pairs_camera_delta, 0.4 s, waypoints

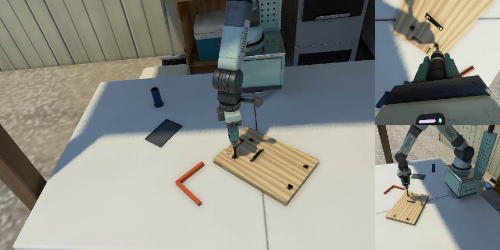R 159 27 1037, 18 72 67, 7 67 -74, 36. Camera 1654, -16 -73 -67

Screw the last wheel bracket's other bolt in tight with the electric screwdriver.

position x=-1 y=-3 z=-4 rotation rx=-0.4 ry=-0.4 rz=+0.6 grip=-36
